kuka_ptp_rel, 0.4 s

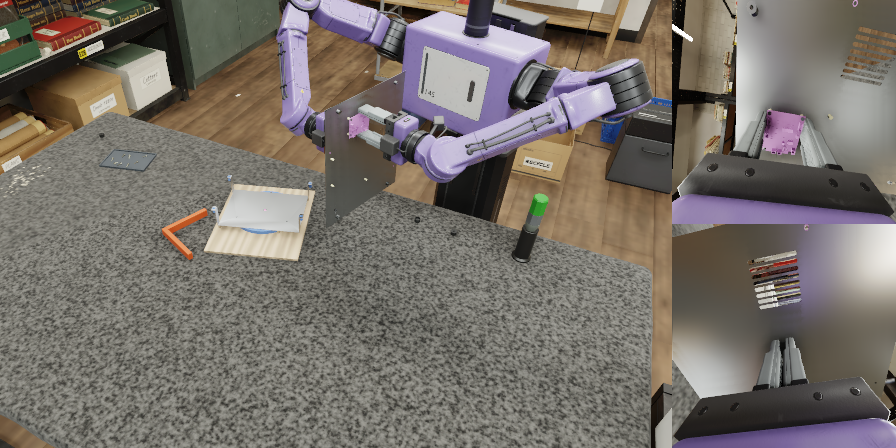R joints 124 39 33 109 72 -62 -34, 471 -15 276, -1 100 1, 0 -1 100, 8. L joints 133 41 38 109 68 -58 -22, 486 11 360, 1 -100 1, 0 -1 -100, 48. Torso joints 706. Base. Camera 1257 648 919, -56 -52 -65, -69 72 1

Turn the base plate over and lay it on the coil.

R: GRIP(0.0)
L: PTP_REL {A1 0.24, A2 -0.05, A3 -0.16, A4 -0.03, A5 -0.27, A6 0.04, A7 0.19}
L: GRIP(62.2)
